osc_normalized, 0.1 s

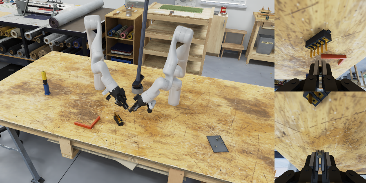R 450 56 161, 0 58 -81, -100 0 0, 15. L 451 103 141, 0 -64 -77, 100 0 0, 4. Camera 1671 512 1078, -81 -25 -53, -31 95 3

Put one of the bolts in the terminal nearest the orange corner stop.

[-0.002, 0.001, -0.006, 0.000, 0.000, 0.000, 0.65, 0.000, 0.000, 0.000, 0.000, 0.000, 0.000, 1.00]
